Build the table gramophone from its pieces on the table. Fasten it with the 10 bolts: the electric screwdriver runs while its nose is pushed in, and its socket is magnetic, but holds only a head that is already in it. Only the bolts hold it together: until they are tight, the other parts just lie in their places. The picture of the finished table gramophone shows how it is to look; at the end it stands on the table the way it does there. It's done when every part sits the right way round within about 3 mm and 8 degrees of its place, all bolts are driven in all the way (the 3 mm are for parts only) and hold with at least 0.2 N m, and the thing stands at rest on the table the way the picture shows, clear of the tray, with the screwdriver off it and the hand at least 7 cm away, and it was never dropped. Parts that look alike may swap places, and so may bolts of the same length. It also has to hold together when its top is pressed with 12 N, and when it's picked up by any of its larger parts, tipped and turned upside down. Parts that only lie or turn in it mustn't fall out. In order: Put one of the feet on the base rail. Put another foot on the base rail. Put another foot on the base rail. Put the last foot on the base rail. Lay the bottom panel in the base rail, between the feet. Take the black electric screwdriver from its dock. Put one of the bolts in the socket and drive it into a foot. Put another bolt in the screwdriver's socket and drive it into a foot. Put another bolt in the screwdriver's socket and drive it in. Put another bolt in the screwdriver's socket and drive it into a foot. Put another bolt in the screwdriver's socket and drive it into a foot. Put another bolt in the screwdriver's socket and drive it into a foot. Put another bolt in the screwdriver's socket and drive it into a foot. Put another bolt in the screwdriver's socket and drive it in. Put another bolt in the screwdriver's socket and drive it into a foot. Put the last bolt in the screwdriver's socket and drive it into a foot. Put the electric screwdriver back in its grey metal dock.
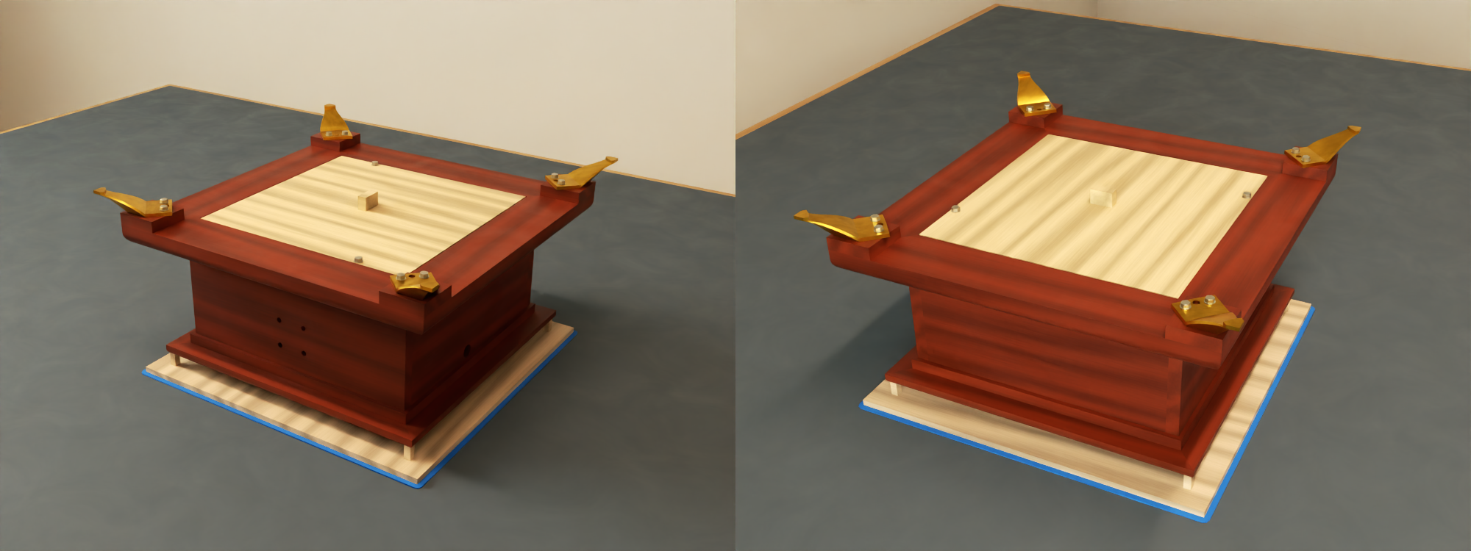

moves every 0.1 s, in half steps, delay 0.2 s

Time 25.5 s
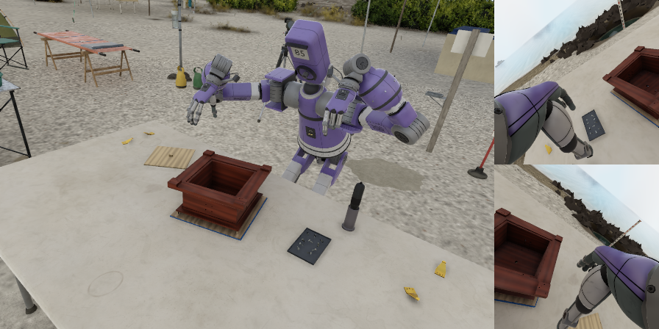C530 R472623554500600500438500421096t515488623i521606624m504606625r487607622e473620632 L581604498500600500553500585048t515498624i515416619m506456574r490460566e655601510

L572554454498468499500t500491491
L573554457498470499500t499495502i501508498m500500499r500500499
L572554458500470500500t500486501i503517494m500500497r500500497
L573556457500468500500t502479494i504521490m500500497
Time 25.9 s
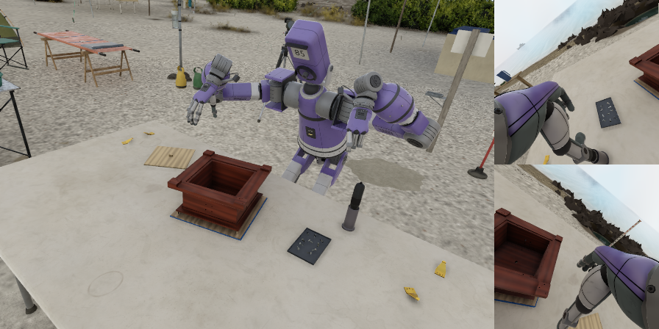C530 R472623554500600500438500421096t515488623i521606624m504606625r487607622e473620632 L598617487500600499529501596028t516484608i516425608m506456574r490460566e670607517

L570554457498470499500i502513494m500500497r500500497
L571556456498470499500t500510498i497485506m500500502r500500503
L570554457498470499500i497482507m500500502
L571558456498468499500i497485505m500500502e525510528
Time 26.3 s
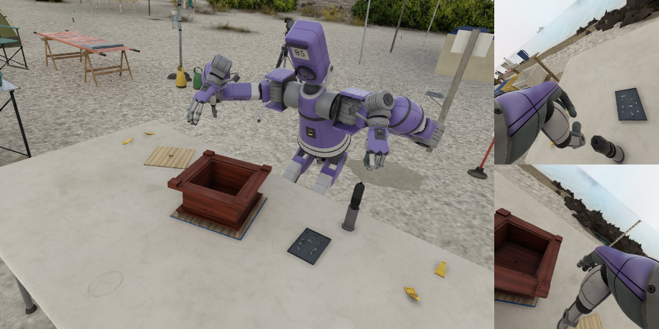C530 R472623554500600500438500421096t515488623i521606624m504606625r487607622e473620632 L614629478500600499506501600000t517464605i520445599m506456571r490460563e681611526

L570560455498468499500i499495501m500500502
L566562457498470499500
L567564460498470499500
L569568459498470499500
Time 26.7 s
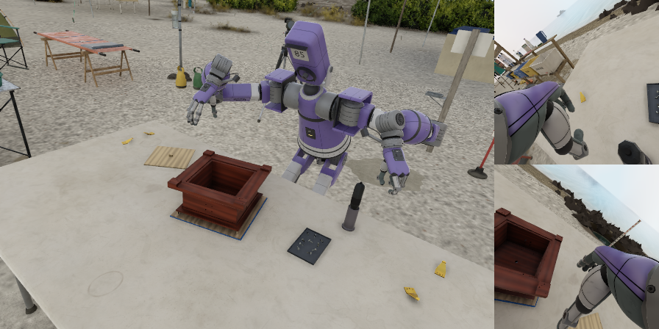C530 R472623554500600500438500421096t515488623i521606624m504606625r487607622e473621632 L630642468501600499483501598023t516480606i517427607m506456573r490460566e687613533

L567566460497470501500
L563566462497470501500
L563566462498468499500
L561564461498470499500
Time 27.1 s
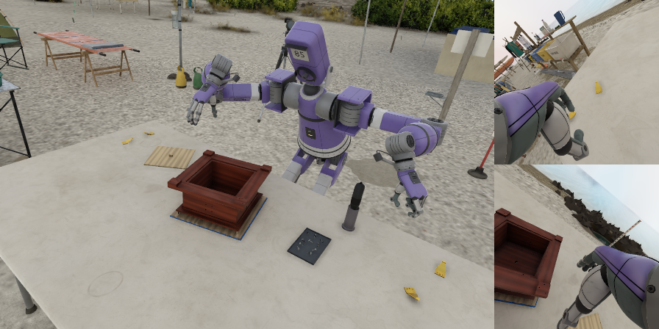C530 R472623554500600500438500421096t515488623i521606624m504606625r487607622e473620632 L643655460501600499464501593024t516480606i516426607m506456574r490460566e689613535

L563566458498470499500
L566566457498470499500
L564562461497470501500
L560558463497472501500
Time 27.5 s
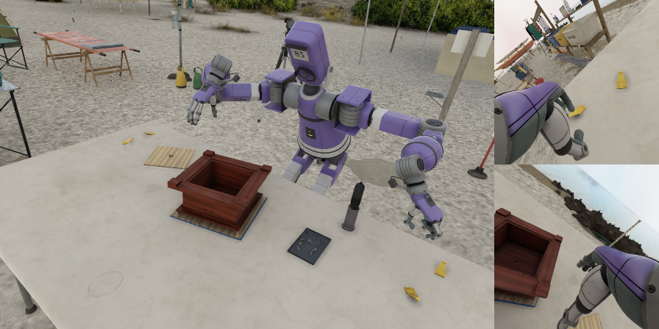C530 R472623554500600500438500421096t515488623i521606624m504606625r487607622e473620632 L659671450502600499440502580024t516480606i516426607m506456574r490460566e687614533

L550550469498476499500
L536538477498482499500
L521522484498488499500
L508510493
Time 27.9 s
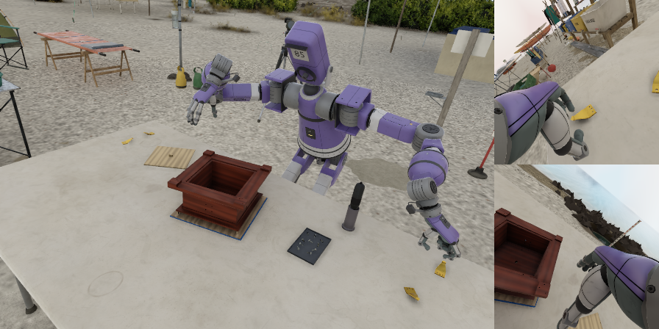C530 R472623554500600500438500421096t515488623i521606624m504606625r487607622e473620632 L672684442502600498425502566024t516480606i516426607m506456574r490460566e683618527

L501504498
hold
hold
hold
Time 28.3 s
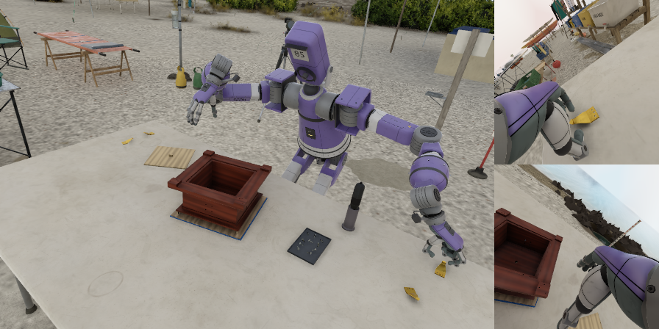C530 R472623554500600500438500421096t515488623i521606624m504606625r487607622e473620632 L675687440502600498422503562024t516480606i516426607m506456574r490460566e681619526

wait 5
L500504493500498500500
L498510480
L497516473500496500500
L499518474
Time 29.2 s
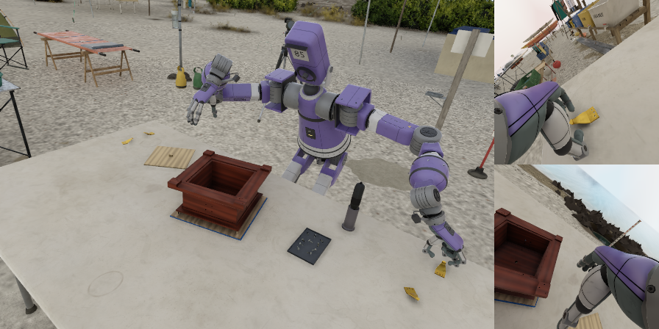C530 R472623554500600500438500421096t515488623i521606624m504606625r487607622e473620632 L675687440502600498421503562024t516480606i516426607m506456574r490460566e680619525

L498520483500498500500
L500518493
L499516497
L500514500
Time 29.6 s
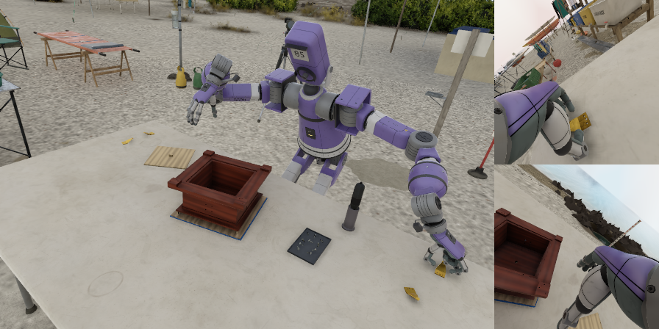C530 R472623554500600500438500421096t515488623i521606624m504606625r487607622e473620632 L675691435502600498420503560024t516480606i516426607m506456574r490460566e675623521

L499510502
hold
hold
hold
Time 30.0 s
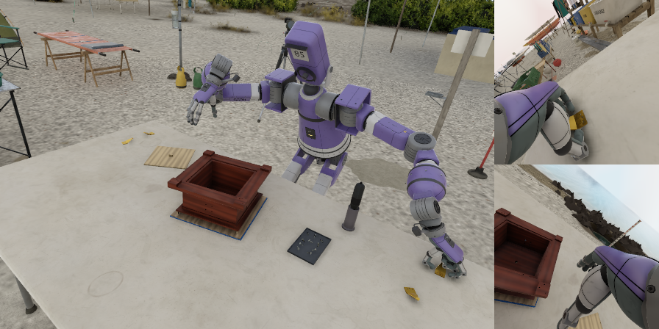C530 R472623554500600500438500421096t515488623i521606624m504606625r487607622e473620632 L674694434502600498420503560024t516480606i516426607m506456574r490460566e674624520

hold
hold
hold
L500502500
Lt500500501
L500504500
hold
L500502500
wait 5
Lt500501500
hold
Lt500497500i500502500
Lt501496500i501505500
hold
L503502499t501496500i501505500
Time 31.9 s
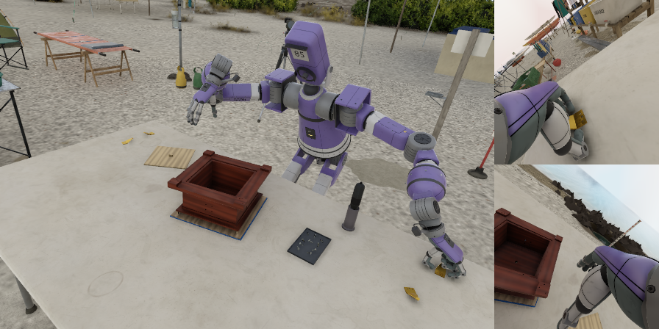C530 R472623554500600500438500421096t515488623i521606624m504606625r487607622e473620632 L674694434502600498420503560024t516480606i516427607m506456574r490460566e674624520

Li500504500
Li500504500
Lt500497500i500504500
Lt500497500i500499500
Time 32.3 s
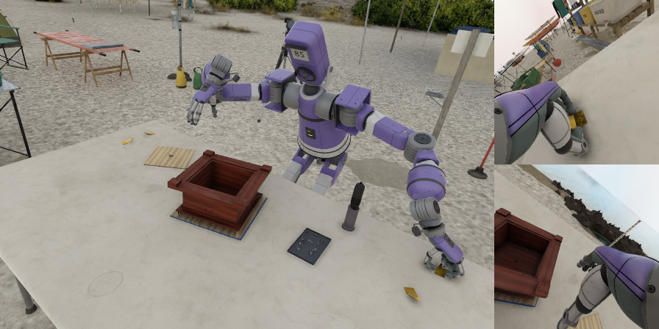C530 R472623554500600500438500421096t515488623i521606624m504606625r487607622e473620632 L674694434502600498420503560016t517476606i517433607m506456574r490460566e674624520

Lt500499500i500500501
Lt500498499i500503499m500500499r500500499
Lt500496499i501506498m500500497r500500497
Lt500494498i501508497
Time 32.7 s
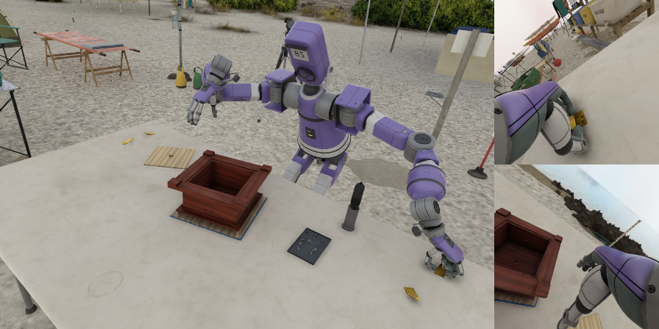C530 R472623554500600500438500421096t515488623i521606624m504606625r487607622e473620632 L674694434502600498420503560014t517474606i517434608m506456574r490460566e674624520

Lm500500497r500500497
Lt500493498m500500497r500500497
Lm500500497
Lm500500497r500500497
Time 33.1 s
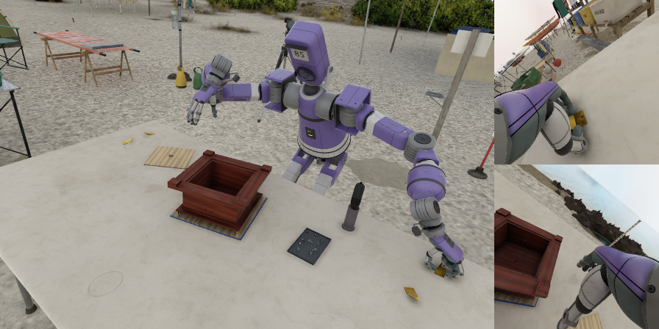C530 R472623554500600500438500421096t515488623i521606624m504606625r487607622e473620632 L675694434502600498420503560014t517474606i517434608m506456571r490460563e674624520

L500502500m500500497
Li502509496m500500497r500499497
Lm500500497r500499497
Lm500500497e504550514
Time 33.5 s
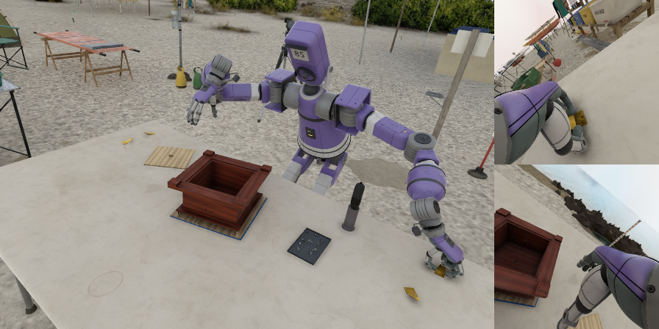C530 R472623554500600500438500421096t515488623i521606624m504606625r487607622e473620632 L674694434502600498420503560013t517473607i517434608m506456567r490460559e674624520

Lm500499498r500499498
hold
Lm500499499r500498499
Lt500493497
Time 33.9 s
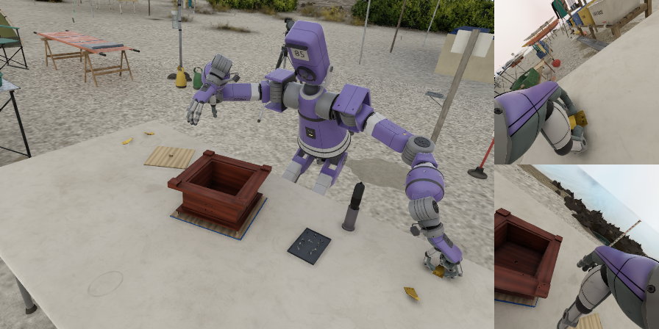C530 R472623554500600500438500421096t515488623i521606624m504606625r487607622e473620632 L673694434502600498420503561014t518474607i518434608m506455563r490458556e674628521

hold
hold
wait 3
L501490498
L498474499
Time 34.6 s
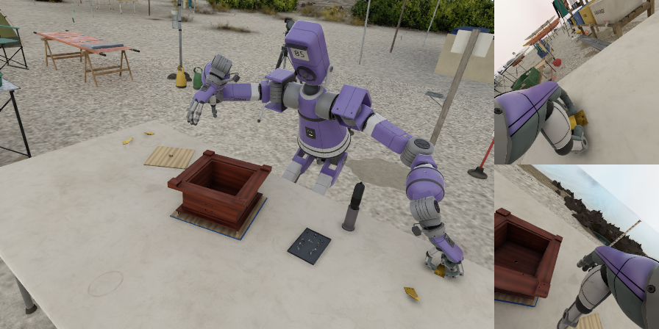C530 R472623554500600500438500421096t515488623i521606624m504606625r487607622e473620632 L674694435502600498420503560014t518474607i518434608m506455563r490457555e675630522

L479462500499508502500
L457460503499518502500
L435466504500526500500
L421474505500532500500
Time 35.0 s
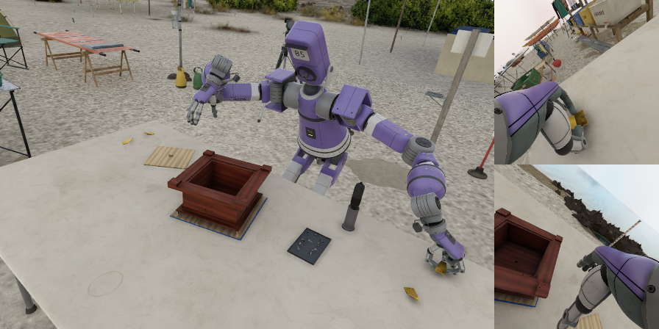C530 R472623554500600500438500421096t515488623i521606624m504606625r487607622e473620632 L673689434502600498421503562014t518474607i518434608m506455563r490457555e676628522

L413474508500536500500
L413472508500538500500
L415472507500536500500i501508497
L423476506502532501500
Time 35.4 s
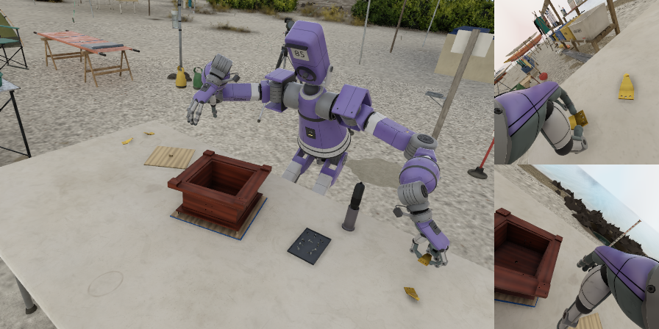C530 R472623554500600500438500421096t515488623i521606624m504606625r487607622e473620632 L659683435502600497435503576014t518474607i518434608m506455563r490457555e677626523

L440482505502524501500
L461488501499516502500
L479494500499510502500
hold
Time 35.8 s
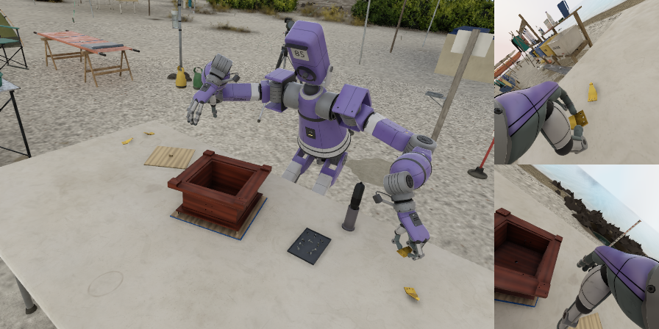C530 R472623554500600500438500421096t515488623i521606624m504606625r487607622e473620632 L640677437501600497458503590014t518473607i518434609m506455563r490457555e675627522

hold
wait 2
L500498500
R500492500e501488503 L499490497
R500476500e500470507 L499476497t499493497
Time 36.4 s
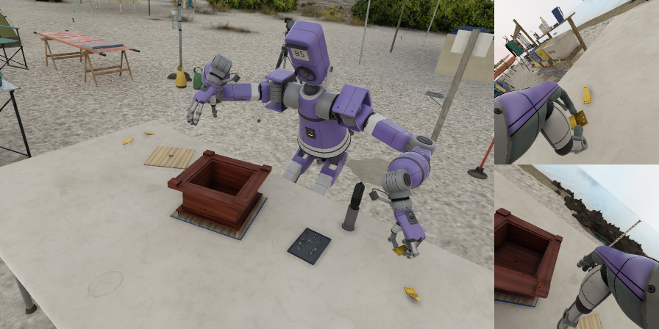C530 R472623554500600500438500421096t515488623i521606624m504606625r487607622e473620632 L638677437500600497462503592014t518473607i518434609m506455563r490457555e675627522

R501462503e501454510 L500462500
R501450503e503444511 L500450500
R500442500499500502500e504436509 L500442500e493478505
R500438500e507432508 L500438500e490478506
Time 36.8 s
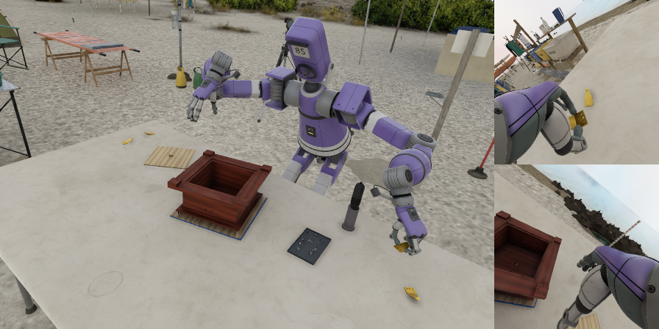C530 R472618554500600500438500421096t515488623i521606624m504606625r487607622e473614633 L638672437500600497461503592014t517473607i518434609m506455563r490457555e675624522

R500436500e507430508 L500438500500500500500e490466506
R500436500e509430508 L498434499e487460506
R500438500e509432508 L500438500e486462508
R500452500e509444508 L502452501t501493497e482470511
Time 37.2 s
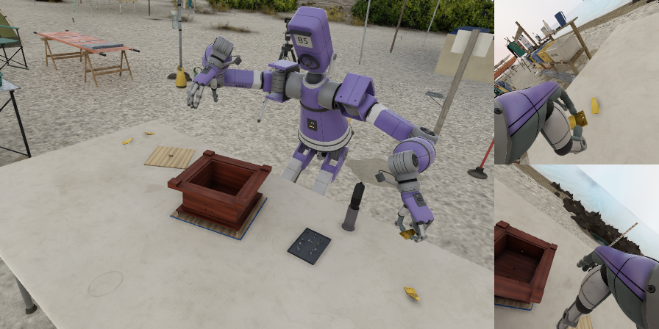C530 R472605554499600499438499421096t515488623i521606624m504606625r487607622e474600635 L638658437500600496462503592014t517473607i518434609m506455563r490457555e674617522

R500464500e509456508 L500464500e480480511
R499478497e508470507 L500478500e480492511
R499496497501500498500 L499496502501500498500e481504510
Re503498502 L502504501
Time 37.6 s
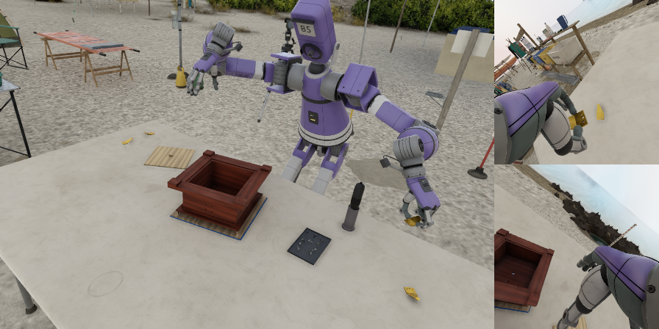C530 R472593554499600499438499421096t515488623i521606624m504606625r487607622e475587636 L638646437500600496461503592014t517473607i518434609m506455563r490457555e672611522

R500504500
R500502500
hold
hold
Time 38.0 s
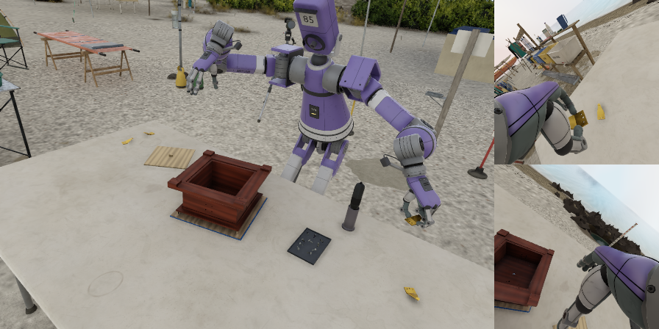C530 R472594554500600500438500421096t515488623i521606624m504606625r487607622e476585636 L638647437501600497461503592014t517473607i518434609m506455563r490457555e670611524

hold
B500498500
B501495500
B501492500
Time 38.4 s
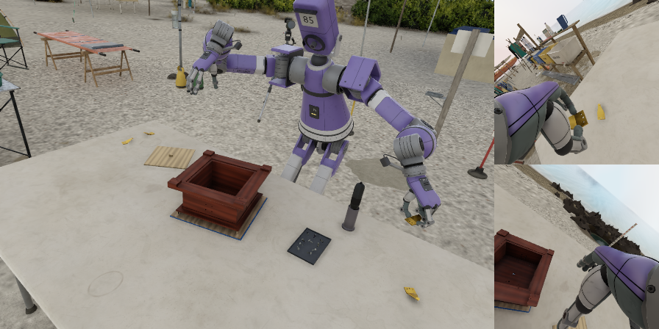C530 R472593554500600500438500421096t515488623i521606624m504606625r487607622e476585636 L638646437501600497461503592014t517473607i518434609m506455563r490457555e670611524

B501489500
B501486500
B501483500
B502481500
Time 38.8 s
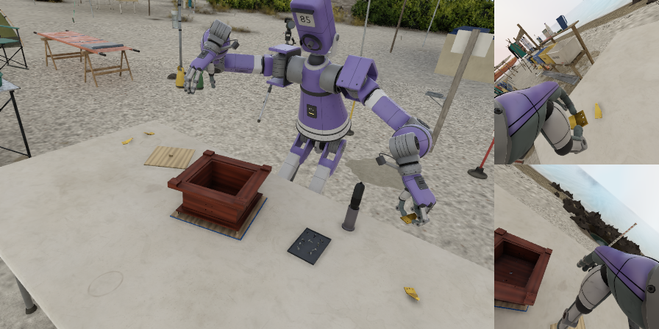C530 R469593556500600500438500421096t515488623i521606624m504606625r487607622e473585638 L635646438501600497461503592014t517473607i518434609m506455563r490457555e667611525

B502479500
B502477500
B502474500
B503472500
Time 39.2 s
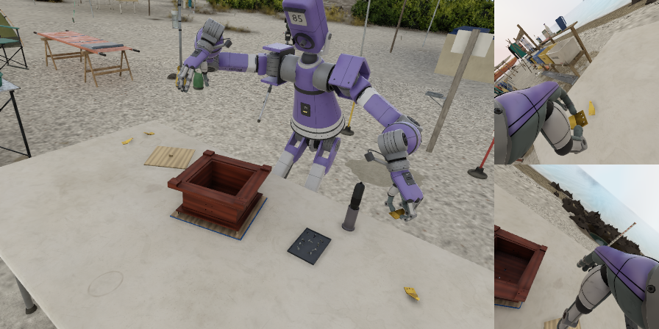C530 R462593560500600500438500421096t515488623i521606624m504606625r487607622e466585642 L628646443501600497461503592014t517473607i518434609m506455563r490457555e660611530

B503470501
B503468501
B503467500
B503465500
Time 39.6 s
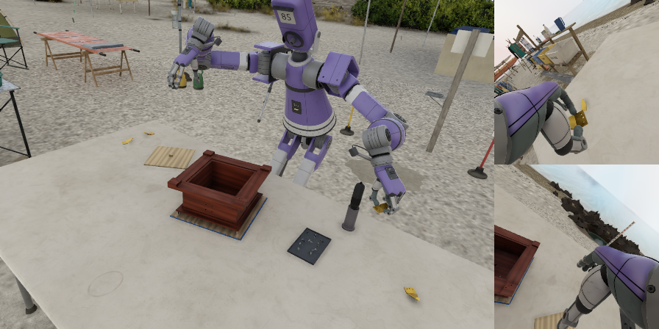C530 R451593567500600500438500421096t515488623i521606624m504606625r487607622e456585649 L617646450501600497461503592014t517473607i518434609m506455563r490457555e650611536

B503464500
B504463500
B504462500
B503461500
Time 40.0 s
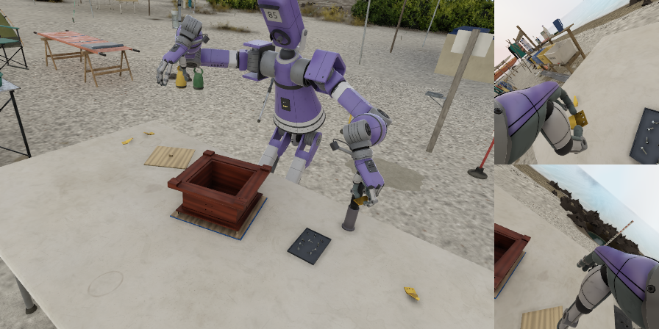C530 R440593575500600500438500421096t515488623i521606624m504606625r487607622e443585657 L606646458501600497461503592014t517473607i518434609m506455563r490457555e638611545

B503461500
B504461500
B504460501
L498500499 B504461501
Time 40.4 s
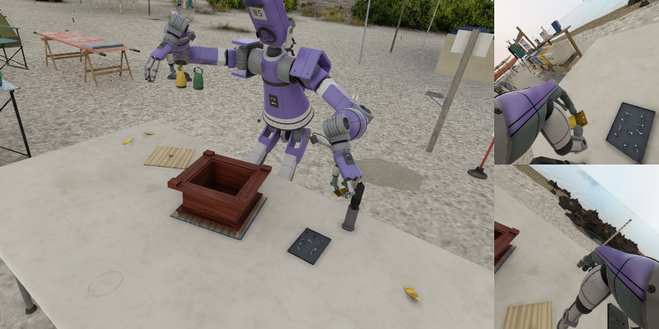C530 R425593584500600500438500421096t515488623i521606624m504606625r487607622e429585666 L591646467501600497461503592014t517473607i518434609m506455563r490457555e623611554

B503461500
B503462500
B504463500
B504463500
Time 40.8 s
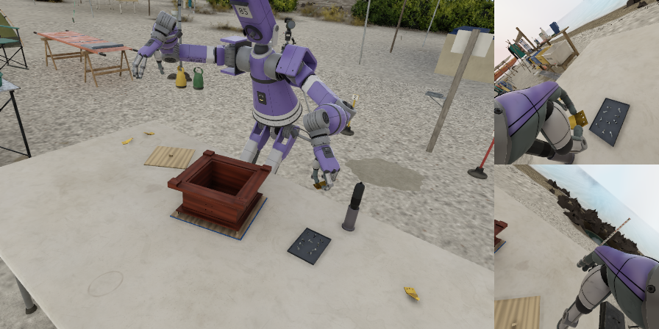C530 R410593593500600500439500421096t515488623i521606624m504606625r487607622e414585676 L577646476501600497461503592014t517473607i518434609m506455563r490457555e609611563

B503463500
B503465500
B503467500
B503469500
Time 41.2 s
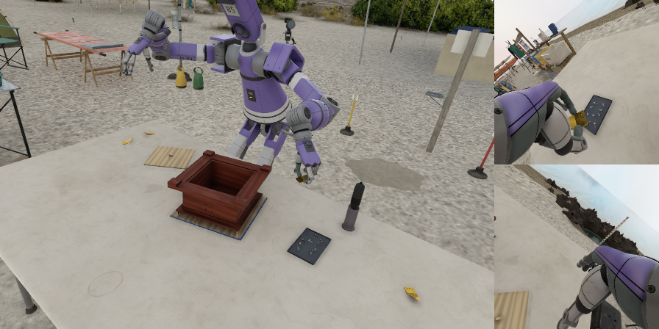C530 R397593602500600500439500421096t515488623i521606624m504606625r487607622e400585684 L563646485501600497461503592014t517473607i518434609m506455563r490457555e595611572

B503470501
B503472501
B502475500
B502477500
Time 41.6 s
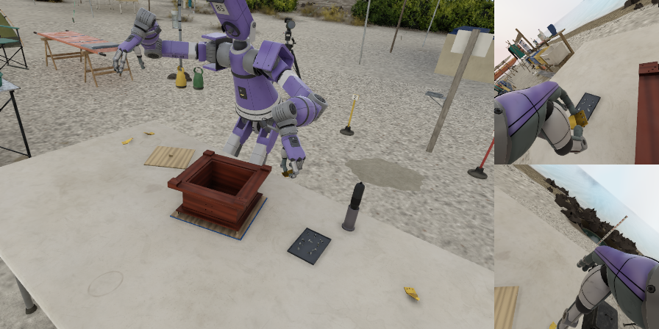C530 R385593609500600500439500421096t515488623i521606624m504606625r487607622e388585692 L552646493501600497461503592014t517473607i518434609m506455563r490457555e583611580

B502480500
B502482500
B501484500
B501487500
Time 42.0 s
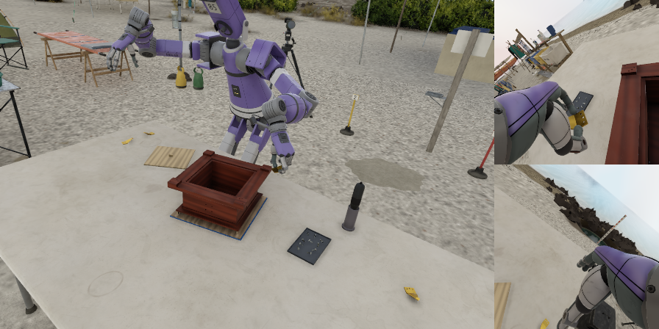C530 R376593615500600500439500421096t515488623i521606624m504606625r487607622e380585697 L542646499501600497461503592014t517473607i518434609m506455563r490457555e575611585

B501490500
B501493500
B500495500
hold
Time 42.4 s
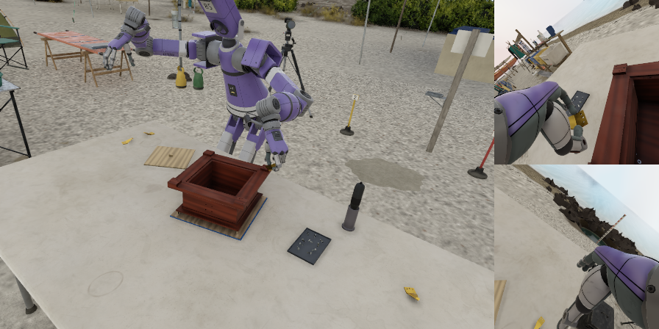C530 R371593618500600500439500421096t515488623i521606624m504606625r487607622e375585700 L538646502501600497461504592014t517473607i518434609m506455563r490457555e570611588

hold
hold
hold
hold
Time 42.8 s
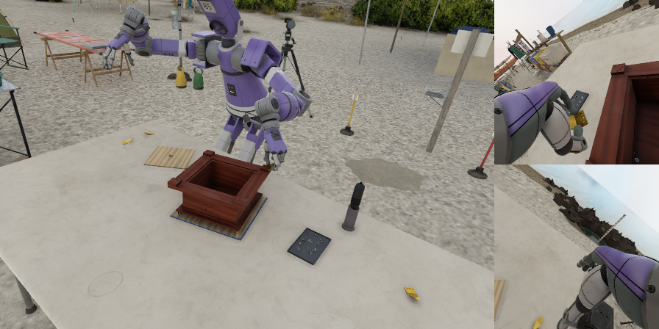C530 R371593619500600500439500421096t515488623i521606624m504606625r487607622e374585701 L537646502501600497461503592014t517473607i518434609m506455563r490457555e569611589

hold
hold
hold
hold
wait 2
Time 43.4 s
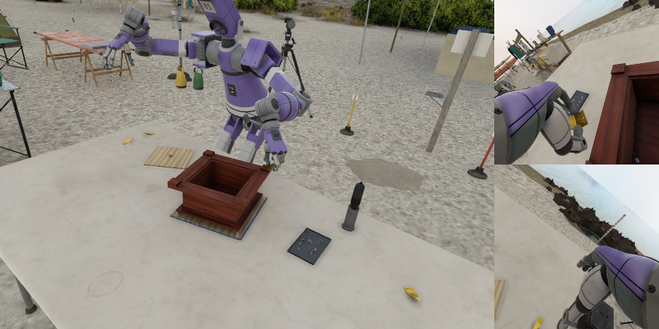C530 R371593619500600500439500421096t515488623i521606624m504606625r487607622e374585701 L537646502501600497461503592014t517473607i518434609m506455563r490457555e569611589

hold
L501498503
L498492515
L498488531
L497492554
L494504570
L492524567t501493497
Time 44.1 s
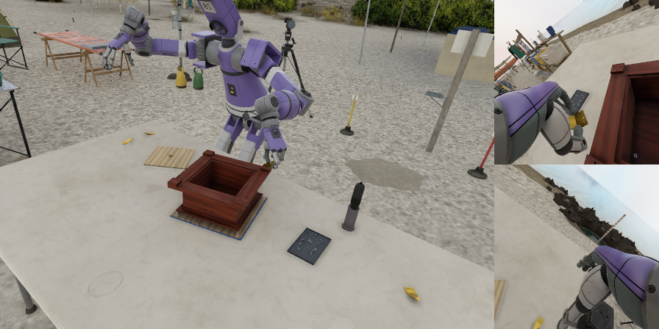C530 R371593619500600500439500421096t515488623i521606624m504606625r487607622e374585701 L537645505501600496461504592014t517473607i518434609m506455563r490457555e572610591

L492542551
L496542528
L500530509
L501516503
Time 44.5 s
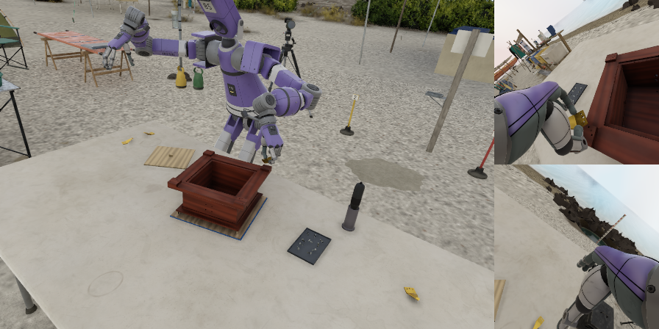C530 R371593619500600500439500421096t515488623i521606624m504606625r487607622e374585701 L535649519501600496461504592014t518473607i518434609m506455563r490457555e580605596

hold
L500500500
hold
hold
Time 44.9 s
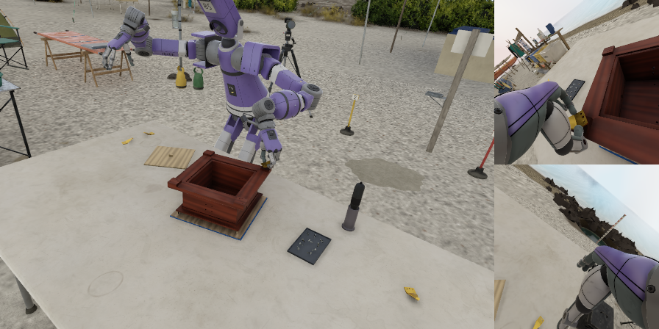C530 R371593619500600500439500421096t515488623i521606624m504606625r487607622e374585701 L535654520501600497461503592014t518473607i518434609m506455563r490457555e581606597

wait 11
L500500500500502500500
L502504501
L503506502500502500500
L503508502
L503506502500502500500
